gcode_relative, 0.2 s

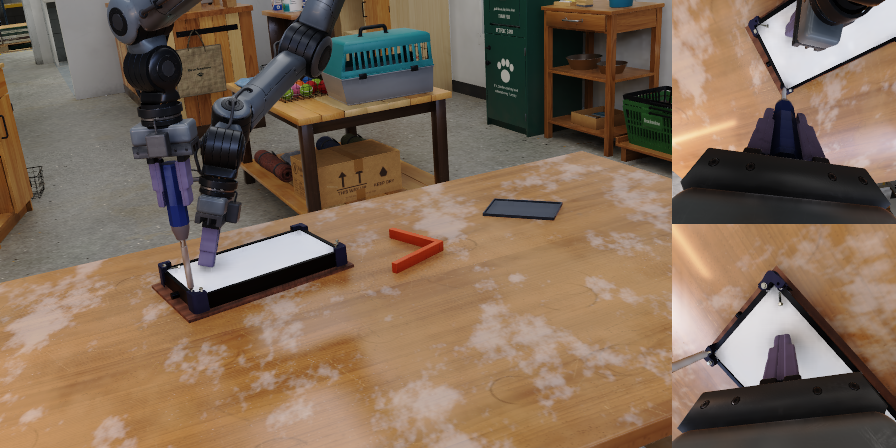R 490 48 49, 30 10 -95, -26 -95 -18, 0. L 528 165 211, 0 2 -100, -94 33 0, 30. Base. Camera 535 1400 583, -20 -92 -35, -96 24 -10

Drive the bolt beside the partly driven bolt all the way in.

T1 G91 G1 X0.0 Y0.0 Z0.0 A0.0 B0.0 C0.0 S2.2
T2 G91 G1 X0.1 Y0.2 Z-1.0 A0.0 B0.0 C0.0 S0.0
